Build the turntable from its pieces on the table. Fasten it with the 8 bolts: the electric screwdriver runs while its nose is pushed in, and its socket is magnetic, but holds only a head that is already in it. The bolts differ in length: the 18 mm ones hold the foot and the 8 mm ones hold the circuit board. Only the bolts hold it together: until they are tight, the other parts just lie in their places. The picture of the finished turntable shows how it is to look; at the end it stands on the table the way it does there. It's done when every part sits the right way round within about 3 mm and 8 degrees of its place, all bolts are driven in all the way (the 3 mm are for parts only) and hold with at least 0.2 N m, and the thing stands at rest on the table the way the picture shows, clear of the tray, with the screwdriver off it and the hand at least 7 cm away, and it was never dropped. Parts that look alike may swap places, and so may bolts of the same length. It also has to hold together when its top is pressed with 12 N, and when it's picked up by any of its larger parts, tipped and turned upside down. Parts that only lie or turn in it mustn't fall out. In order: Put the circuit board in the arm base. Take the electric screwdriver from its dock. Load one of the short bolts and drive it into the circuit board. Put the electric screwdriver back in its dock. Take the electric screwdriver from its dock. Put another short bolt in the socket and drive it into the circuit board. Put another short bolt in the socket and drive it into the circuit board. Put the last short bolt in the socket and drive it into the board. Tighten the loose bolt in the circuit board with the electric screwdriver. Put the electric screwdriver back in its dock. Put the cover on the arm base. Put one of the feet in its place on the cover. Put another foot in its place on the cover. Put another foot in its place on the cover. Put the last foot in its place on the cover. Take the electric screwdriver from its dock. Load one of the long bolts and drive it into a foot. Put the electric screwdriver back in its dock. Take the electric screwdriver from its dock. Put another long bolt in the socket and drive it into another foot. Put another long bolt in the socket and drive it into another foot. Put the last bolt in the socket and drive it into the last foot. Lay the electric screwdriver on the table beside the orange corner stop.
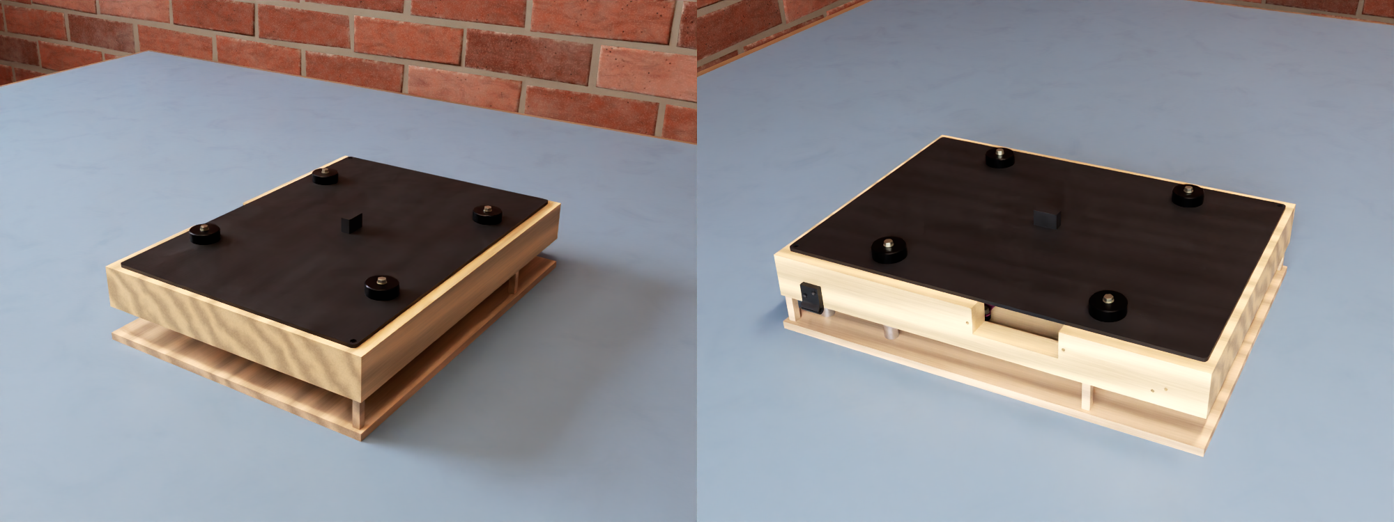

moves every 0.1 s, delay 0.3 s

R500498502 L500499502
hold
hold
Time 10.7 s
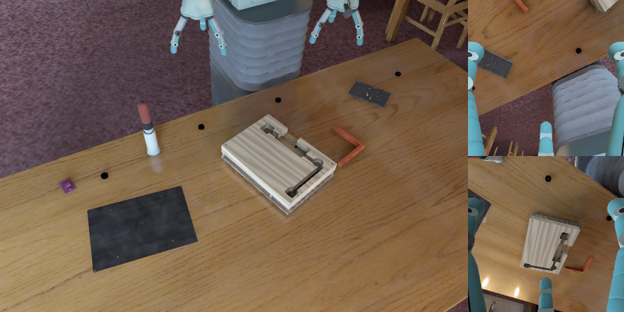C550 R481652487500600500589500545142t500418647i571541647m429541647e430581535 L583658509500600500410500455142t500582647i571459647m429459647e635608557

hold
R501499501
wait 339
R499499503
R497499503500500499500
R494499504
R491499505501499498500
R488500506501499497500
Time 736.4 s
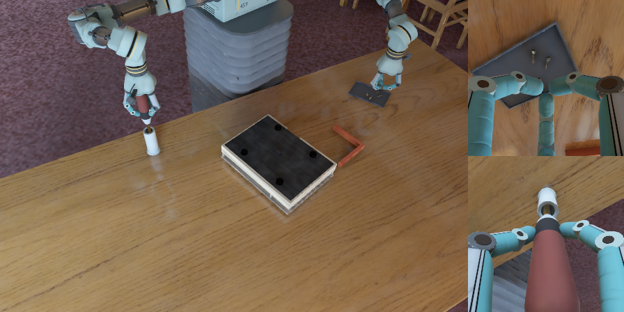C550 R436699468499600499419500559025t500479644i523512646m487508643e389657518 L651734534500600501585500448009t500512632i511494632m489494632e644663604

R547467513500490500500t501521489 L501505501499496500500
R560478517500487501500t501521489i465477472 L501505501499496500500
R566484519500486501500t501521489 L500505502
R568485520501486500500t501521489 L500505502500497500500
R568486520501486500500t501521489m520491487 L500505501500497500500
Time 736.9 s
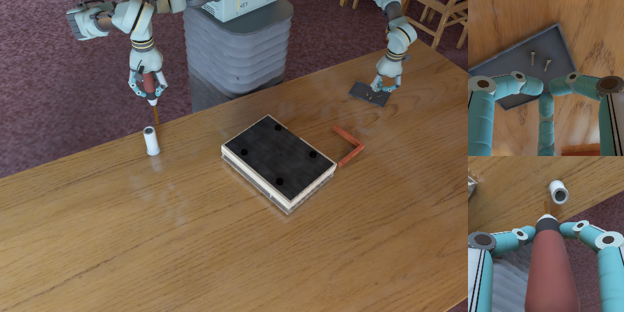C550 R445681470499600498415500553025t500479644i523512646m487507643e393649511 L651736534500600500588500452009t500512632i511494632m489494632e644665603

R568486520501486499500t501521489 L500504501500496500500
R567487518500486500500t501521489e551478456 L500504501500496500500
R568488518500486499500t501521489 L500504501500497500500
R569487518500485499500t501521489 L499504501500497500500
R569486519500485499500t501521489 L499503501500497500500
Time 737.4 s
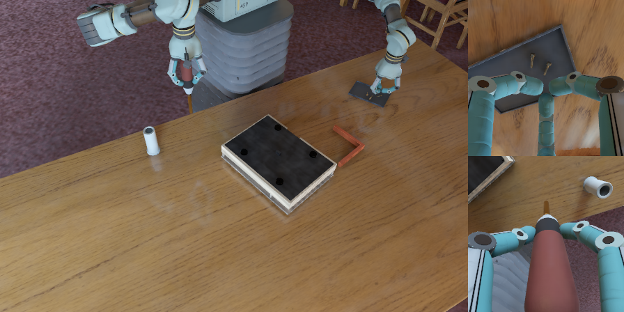C550 R473676477499600499407499536025t500479644i523513646m487507643e408642493 L651739534500600500590500456009t500512632i511494632m489494632e644666604

R569486519500485499500t501521489 L499502501500497500500
R569487519500486500500t501521489 L500503501500497500500
R570487519500486500500t501521489 L500503502
R570486519500486500500t501521489 L500503502500498500500
R569485519500486499500t501521489m520491488 L500503502500498500500
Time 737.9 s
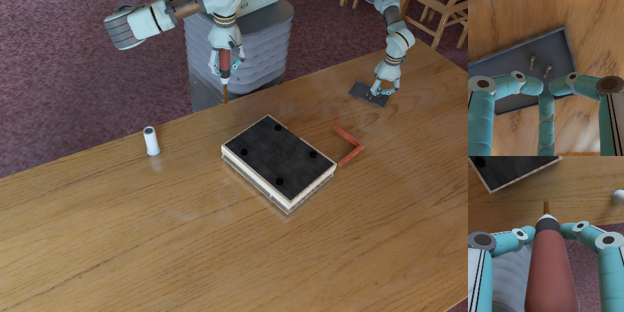C550 R500672484499600499401499516025t500479644i522513646m487507643e432634477 L651741534500600501592500460009t500512632i511494632m489494632e644668603

R568485519500486499500t501521489 L500503501
R567484519500485499500t501521489 L499504501499498500500
R567485520500485499500t501521489i466476472e573487503 L499503501
R567485521500485499500t501521489 L499503501
R567486521500486499500t501521489m519492488 L499503501
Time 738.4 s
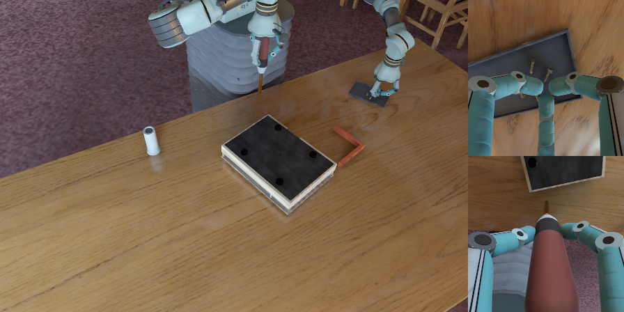C550 R529667491499600499400499496025t500479644i522513646m487507643e463627470 L652743534500600501593500463009t500512632i511494632m489494632e643669603

R567488521500486499500t501521489 L499504501
R566488520500486499500t501521489i467476473 L499503501
R566487519500486500500t501521489 L499502501
R566486518500486500500t501521489
R567485518500486499500t501521489 L499501501
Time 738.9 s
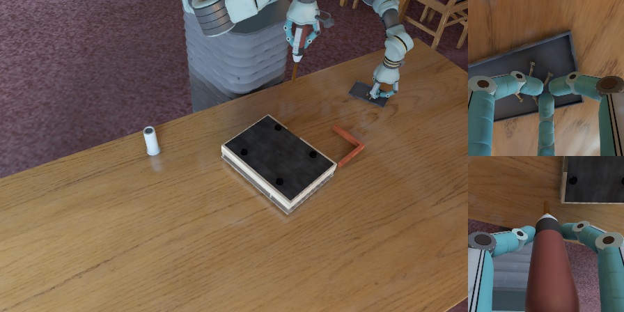C550 R556662499499600499403499476025t500479644i522513646m487507643e491621473 L652745534500600500593500464009t500512632i511494632m489494632e643670603

R563486517500487499500t501521489 L499500500
R557489516500488499500t501521488 L499501500
R548490514500489499500t501521488i467475472e545495535 L498501500
R539491511500491499500t501521488 L498501500
R530492509499493499500t501521489i467475473 L498501500
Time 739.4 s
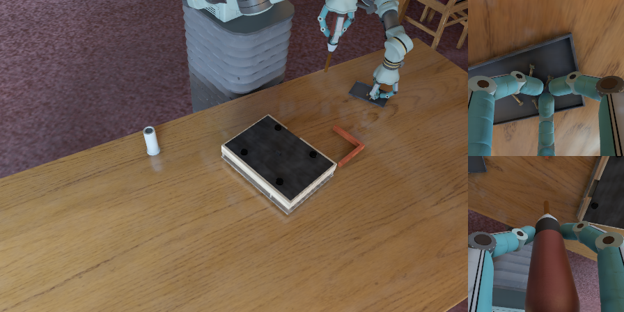C550 R583658506499600500409499458025t500479644i522513646m487507643e516614486 L652746534500600500593500464009t500512632i511494632m489494632e643671603

R523494507499495499500t501521489
R514495505t501522489
R506496503500498499500t501522489m518492489
R501497501t501522489
Rt501522489
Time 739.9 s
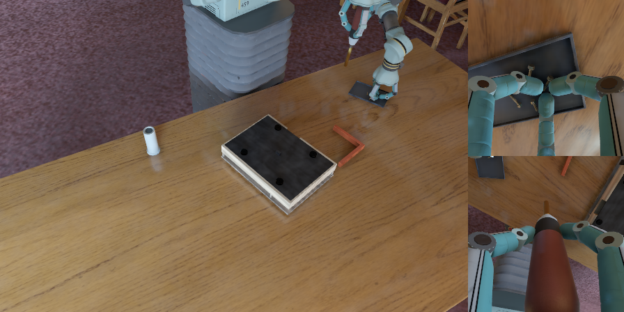C550 R599655510499600499415498448025t500479644i523513646m487507643e531611499 L652747534500600500593500464009t500512632i511494632m489494632e642671603

Rt501522489
Rt501522489
Rt501522488
Rt501522488
Rt501522488
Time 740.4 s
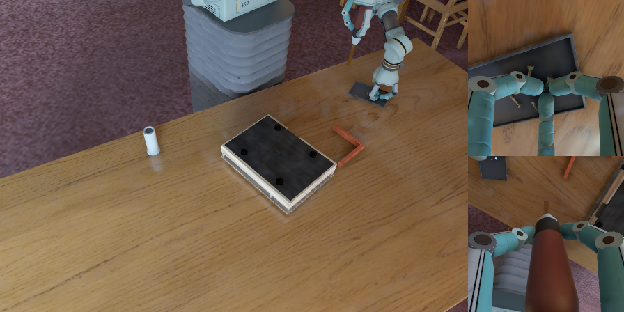C550 R600655510499600499415499447025t500479645i523513646m487507643e533611501 L652747534500600500593500464009t500512632i511494632m489494632e642671603

Rt501522488
Rt501522488 L499500501
Rt501522488 L499501501
Rt501522488 L499502501
Rt501522488 L498503500
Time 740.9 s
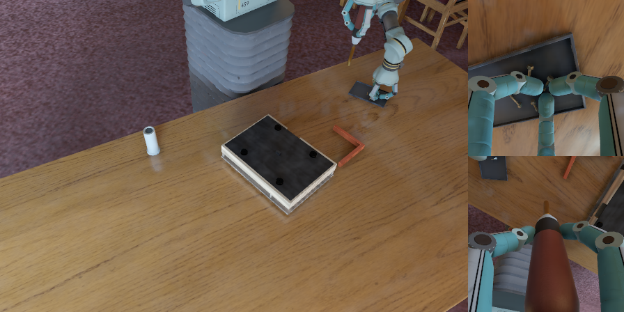C550 R600655510499600499415499447025t500479645i523513646m487507643e533611501 L652747534500600500593500464009t500512632i511494632m489494632e642671603

Rt501522488m517493489
R498498500t501522488 L498502501t500498500i499500501m502501500
Rt501522488 L499501501t500496501i497502502m504502501
Rt501522488
Rt501522488m517493490 Lt500496501i497502501m504502501
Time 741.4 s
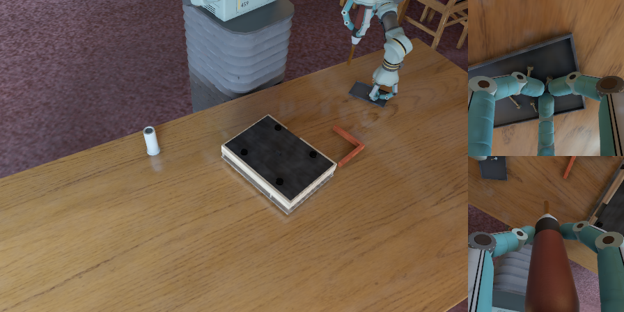C550 R600655510499600499415499447025t500479645i523513646m487507643e533611501 L652747534500600500593500464008t500512632i510494631m490494632e642671603

Rt501522488 L499502501t500501500i501500500m504502500
Rt501522488 Lt500499499i498501498m502501498
Rt501522488 Lt500497497i495503496m504502496
Rt501522488 Lt500497498
Rt501522488 Li496503498
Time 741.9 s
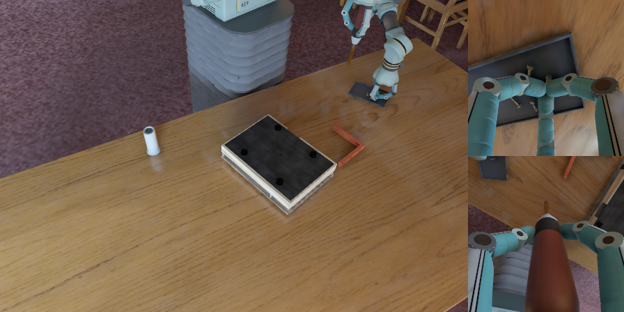C550 R600655510499600499415499447025t500479644i523513646m487507643e533611501 L652747534500600500593500464001t500509633i508496632m494496633e642671603

Rt501522488
Rt501522488
Rt501522488
Rt501522488m516493490 L498501501
Rt501522488 L499497501
Rt501522488 L499491501
Rt501522488 L499483501
Rt501522488 L499474501
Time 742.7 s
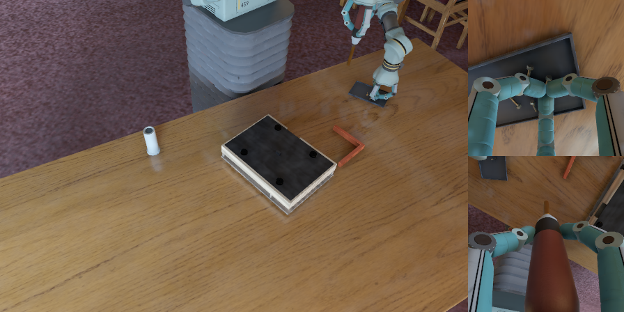C550 R600655510499600499415499447025t500479644i522513646m487507643e533611501 L652747534500600500593500464000t500508632i507496632m493496632e642671603

Rt501522488 L498468501
Rt501522488 L498467500
Rt501522488m516493491 L498472501
Rt502522488i468475473 L499479501
Rt502522488
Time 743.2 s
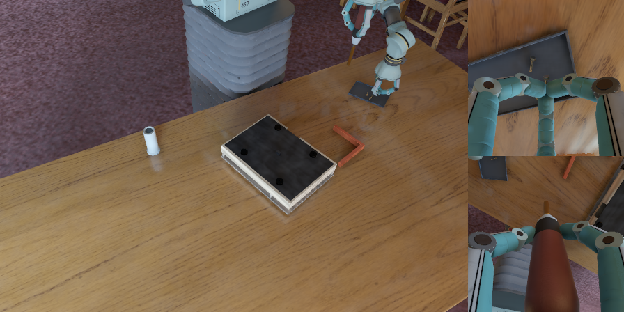C550 R600655510499600499415499447025t500479644i522513646m487507643e532611501 L652740534500600500593500464000t500508632i507496632m493496632e643668604

Rt502522488 L498493501
Rt502522488
Rt502522488
Rt502522488
Rt502522488
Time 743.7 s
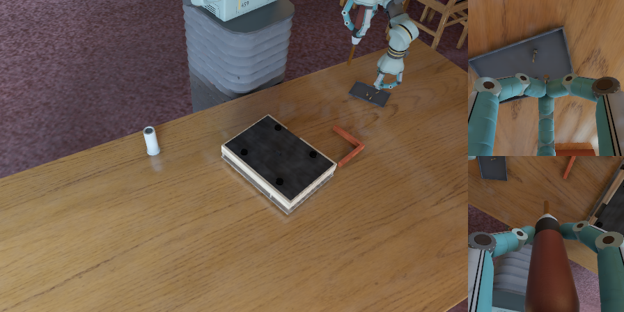C550 R600655510499600499415499447025t500479645i523512646m487507643e532611501 L652734534500600500593500464000t500508632i507496632m493496632e644663605

Rt502522488
Rt502522488i467474473m515493491
Rt502523488
Rt502523488
Rt502523488i468475473
Rt502523488
Rt502523488
Rt502523488
Rt502523488
Rt502523488
Rt502523488
Rt502523488
Rt502523488
Rt502523488i468474473
Rt502523488
Rt502523488
Rt502523488m514494492
Rt502523488
Rt502523488
Rt502523488
Rt502523488
Rt502523488
Rt502523488
Rt502523487
Rt502523487
Rt502523487
Rt502523487
Rt502523487i468475473
Rt502523487
Rt502523487
Rt502523487
Rt502523487
Rt502523487
Rt502523487
Rt502523487
Rt502523487
Rt502523487
Rt502523487
Rt502523487
Rt502523487
Rt502523487
R497498500500500499500t502523487 L498494500
R496499499t502523487 L497486500500501500500
R495500498501500498500t502523487i468474473 L496479499498504500500
R494500496502500497500t502523487m513494492 L493480498495509500500
R493500495503500496500t502523487 L490485497492515501500i496502497
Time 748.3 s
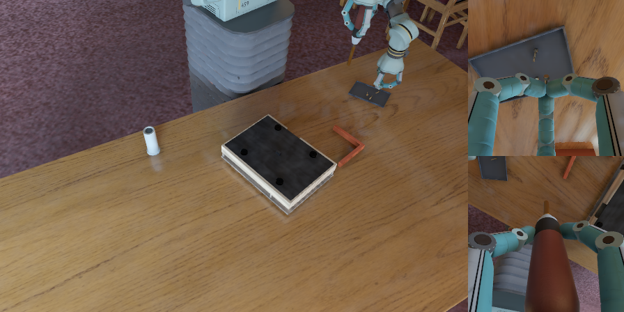C550 R600655510500600499415499447025t500479644i523512646m487507643e532611500 L652733534500600500593500464000t500508632i507496632m493496632e645663605

R492501495503500496500t502523487 L488489497490519501500
R492502495503500496500t502523487 L487490496489521502500
R491502494503500495500t502523487 L487490495488521502500
R490502493504500495500t502523487 L487491495488521502500
R490503493504500494500t502523487 L486491495488521502500
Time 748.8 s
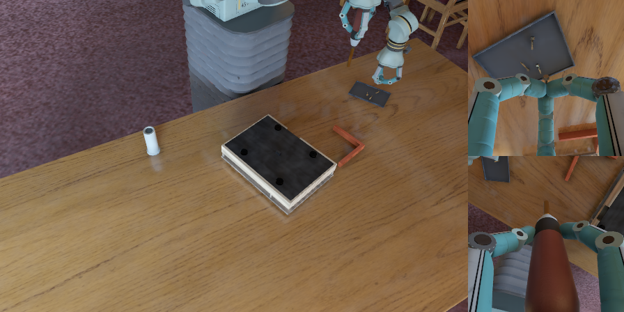C550 R598656508504600502416504447025t500479644i523512646m487507643e529613496 L649727533499600492586497449000t500508632i507496632m494496632e646661608

R489504492505500494500t502523487 L486492496488521501500
R489504492505500493500t502523487 L485492496488521501500
R489505492506500493500t502523487 L486492496488521500500
R489504491505500493500t502523487 L486491496487521500500
R489504491505500493500t502523487 L485491496487521499500
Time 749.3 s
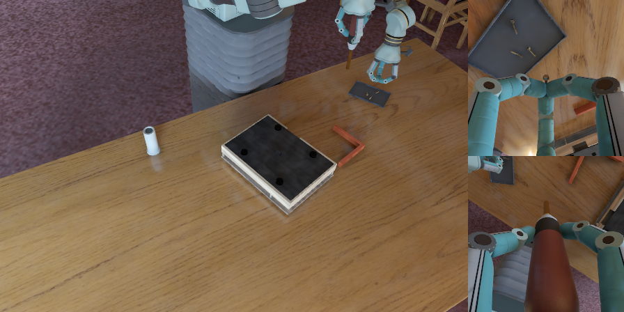C550 R596658505511599508416514447025t500479644i523512646m487507643e523618489 L643724530491597477568489427000t500508632i507496632m494496632e646662614

R489503491505500493500t502523487 L486491496486520498500
R489503491506500493500t502523487 L486491496486520497500
R488504491506500493500t502523487 L486492496485519496500
R488504491505500493500t502523487 L486492496485519496500
R488505491505500493500t502523487 L486492495485519495500
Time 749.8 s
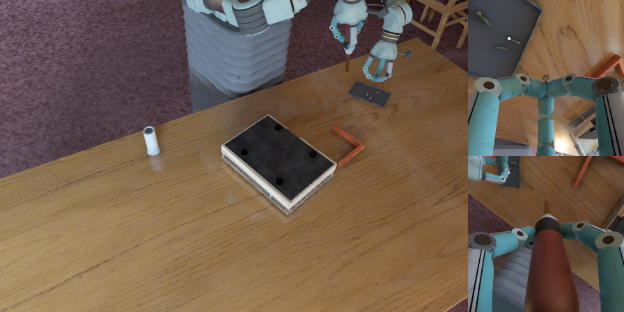C550 R592661502521597515418525449025t500479644i523512646m487507643e516625481 L638721528484592463544473414000t500508632i507496632m494496632e647664620

R489504491505501493500t502523487 L486492495485519495500
R489505491506500493500t502523487 L486492495484518495500
R489504491505500493500t502523487 L486492495484518495500
R488505491505500493500t502523487 L486492495484518495500
R488505491505500493500t502523487 L486492495484518494500
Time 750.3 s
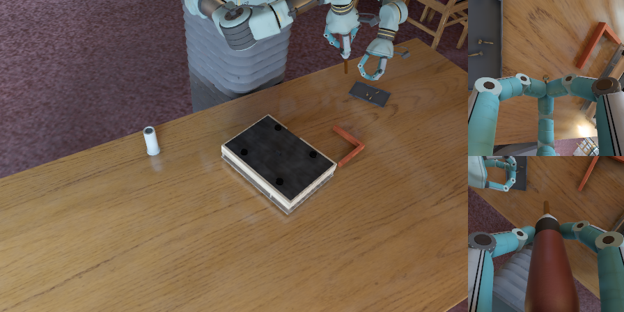C550 R589663498530593522421537451025t500479644i523512646m487507643e507633476 L633718525478584450518453413000t500508632i506496632m494496632e646666625

R488505491505500493500t502523487 L486492495484517493500
R489505491506500493500t502523487 L486492495483516492500
R489505490505500493500t502523487e483525494 L485492495483515491500
R489505490505500493500t502523487 L485493495483514491500
R488506490505500493500t502523487 L485492495482514491500
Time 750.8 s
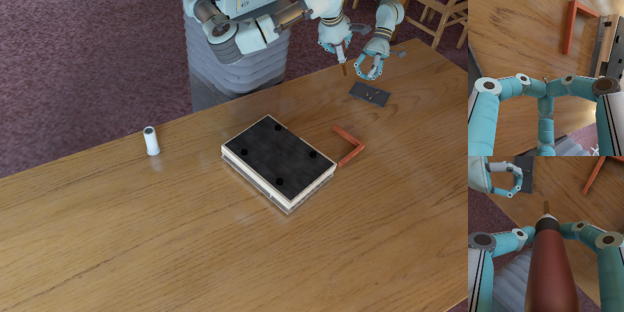C550 R585666495539588529425548454025t500479644i523512646m487507643e499641471 L627715523471574439493435424000t500508632i506496632m494496632e645669630

R489505491505500493500t502523487 L486492495482514490500
R489505491505500493500t502523487 L486492495482513490500
R490504492505500493500t502523487 L487493495482513490500
R490504492505500494500t502523487 L486493495482513490500
R490503492505500494500t502523487 L486492495481512489500
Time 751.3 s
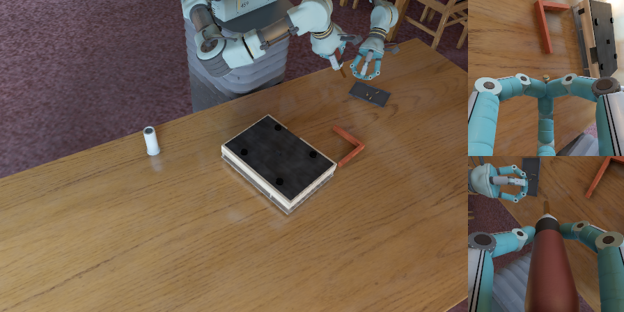C550 R582669491547581535430558458025t500479644i523512646m487507643e492650469 L622712520466562429470421446000t500508632i506496632m494496632e644673633

R491503493504500494500t502523487 L486492495481512489500
R491503493504500494500t502523487 L486492496481511488500
R492503494504500495500t502523487m513493493 L486492495481510488500
R492503494504500495500t502523488 L486492494481509488500
R492502495503500496500t502523487 L486492494481508488500
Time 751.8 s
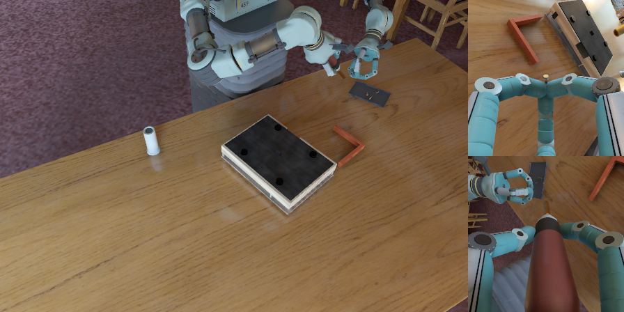C550 R579671488553574540436567462025t500479644i523512646m487507643e485657468 L616709518461548421451417474000t500508632i506496632m494496632e643677635

R493502496503500496500t502523487 L486492494480507487500
R493501497503500496500t502523487 L486493495480507487500
R493502497503500496500t502523487 L486493495480506487500
R494502497t502523487 L486493495481506487500
R495501497502500497500t502523487 L487493495482506488500
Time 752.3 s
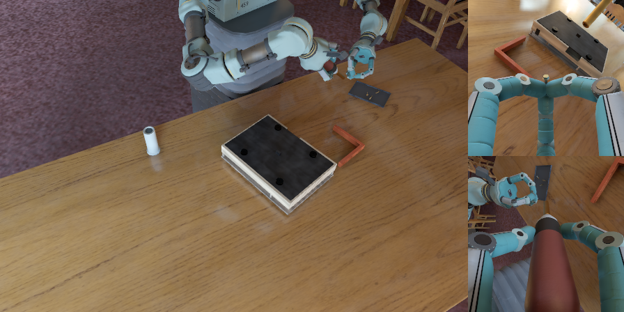C550 R576672486558569544440572466025t500479644i523512646m487507643e480662468 L611706515458533415435424502000t500508632i506496632m494496632e640683636

R495501497t502523487 L488493496483505489500
R496500497502500497500t502523487 L489494496485505490500
R496500498t502523487 L491495497488504492500
R497499499501500498500t502523487 L492495498490503493500
R497499500501500498500t502523487 L494496499493502495500
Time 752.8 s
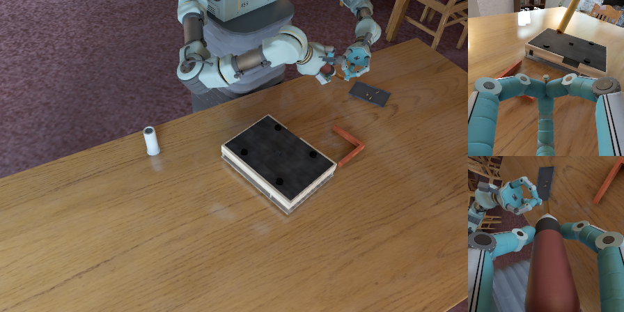C550 R575673484561565546443576468025t500479644i523512646m487507643e477665469 L606703513456518412425439526000t500508632i506496632m494496632e636692636

R498498500t502523487 L495497499494502497500
Rt502523487 L496498500497501498500
Rt502523487
Rt502523487
Rt502523487
